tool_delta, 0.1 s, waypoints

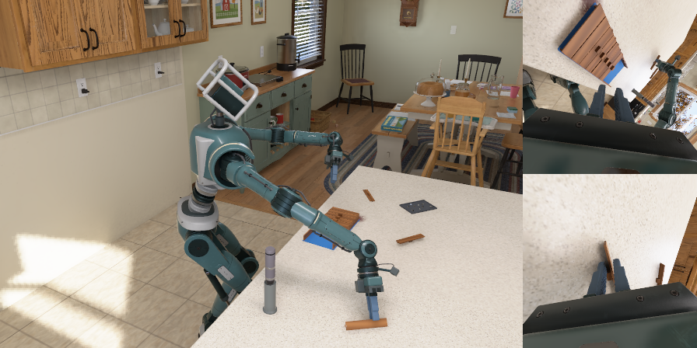R 352 957 1110, 7 79 -61, 10 -61 -78, 14. L 326 807 1847, -11 68 -72, 13 -71 -69, 17. Base. Camera 985, 0 39 92, 100 0 0

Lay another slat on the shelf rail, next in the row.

R501500506501500500500 L500500500500501500500 B500500500
